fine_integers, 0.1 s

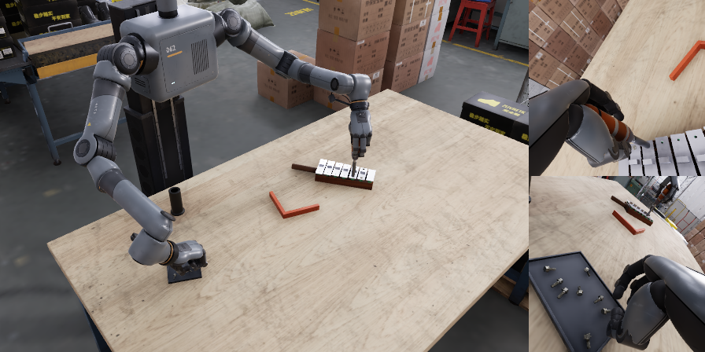R 507 -375 22, -3 11 -99, 16 98 11, 3, tips 17 32 108, 25 60 109, 6 44 75, -13 40 67. L 628 283 154, 2 3 -100, -71 70 1, 30, tips 16 -23 123, 26 -70 124, 6 -70 125, -14 -43 56. Base. Camera 1245 -891 991, -53 60 -59, 75 66 -1
50736,-37472,2198,-2493,-30915,-1689,322,1697,3237,10796,2514,6019,10915,560,4398,7476,-1312,4037,6654,62784,28294,15410,-11996,28702,364,3048,1614,-2266,12346,2560,-6959,12408,560,-6970,12465,-1353,-4256,5645,0,0,0

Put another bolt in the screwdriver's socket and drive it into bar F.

50753,-37462,2173,-2495,-30913,-1687,308,1708,3286,10786,2542,6021,10912,560,4402,7416,-1316,4037,6665,62720,28225,15394,-11999,28723,376,3211,1620,-2165,12348,2537,-7016,12406,560,-7009,12463,-1353,-4156,6145,-2,1,2
